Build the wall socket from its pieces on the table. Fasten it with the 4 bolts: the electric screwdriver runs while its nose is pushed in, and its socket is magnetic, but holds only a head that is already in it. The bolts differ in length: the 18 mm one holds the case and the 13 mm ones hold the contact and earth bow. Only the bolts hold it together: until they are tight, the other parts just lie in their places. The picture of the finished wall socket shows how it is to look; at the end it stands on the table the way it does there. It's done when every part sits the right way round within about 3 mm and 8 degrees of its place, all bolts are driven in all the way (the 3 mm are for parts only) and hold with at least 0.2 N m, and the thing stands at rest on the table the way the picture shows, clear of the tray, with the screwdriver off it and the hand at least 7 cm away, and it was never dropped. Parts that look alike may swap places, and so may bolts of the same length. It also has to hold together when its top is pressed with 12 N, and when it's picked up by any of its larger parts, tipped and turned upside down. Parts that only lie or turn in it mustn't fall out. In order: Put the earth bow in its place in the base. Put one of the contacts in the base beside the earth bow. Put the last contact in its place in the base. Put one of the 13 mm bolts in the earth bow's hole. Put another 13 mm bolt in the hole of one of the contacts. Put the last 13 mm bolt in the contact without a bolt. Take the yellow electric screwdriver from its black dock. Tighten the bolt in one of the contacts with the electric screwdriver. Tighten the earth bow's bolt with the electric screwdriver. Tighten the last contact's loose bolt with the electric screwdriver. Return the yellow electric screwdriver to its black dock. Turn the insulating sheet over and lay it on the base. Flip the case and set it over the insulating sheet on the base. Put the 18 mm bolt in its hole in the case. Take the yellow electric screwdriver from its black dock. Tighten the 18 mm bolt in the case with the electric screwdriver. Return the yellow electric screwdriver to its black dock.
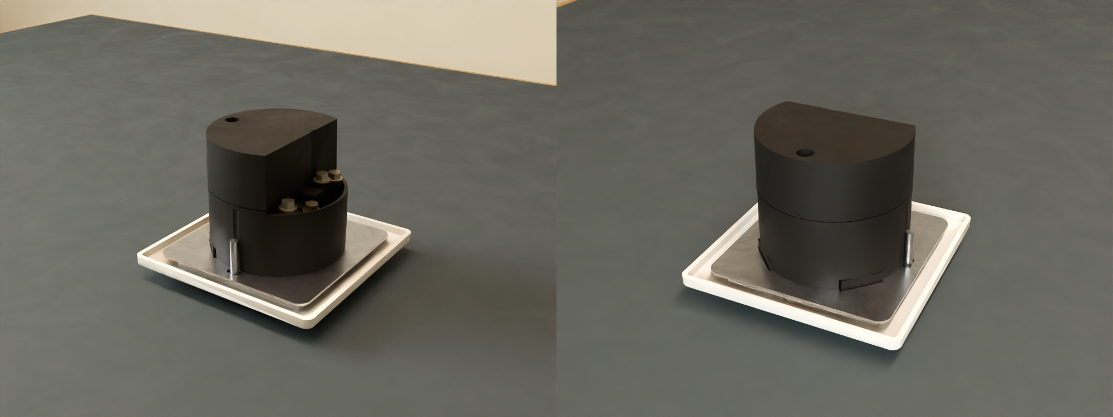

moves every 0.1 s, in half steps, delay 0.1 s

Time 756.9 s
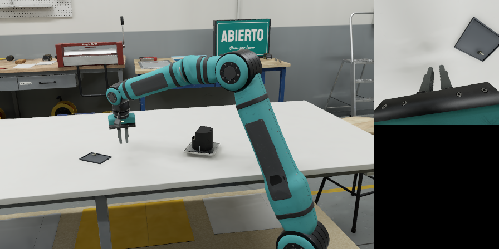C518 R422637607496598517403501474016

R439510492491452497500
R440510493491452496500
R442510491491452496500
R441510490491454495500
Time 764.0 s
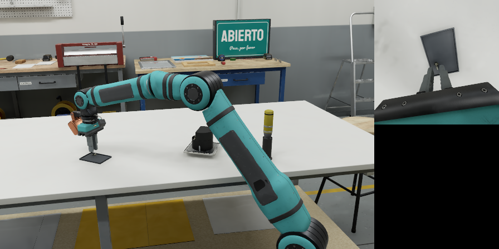C518 R390644603500600500456500410016

R501514497
R503516496
R503516496
R503512496
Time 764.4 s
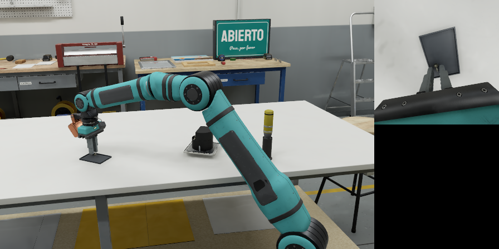C518 R390647603500600500456500410016

R501506497
R501502497
hold
R502498499502500499497
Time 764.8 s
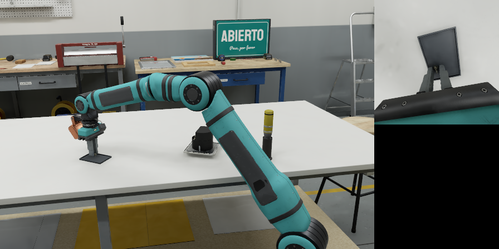C518 R390649603500600500456500410016

R502498499502500499507
R502498499502500499490
hold
hold
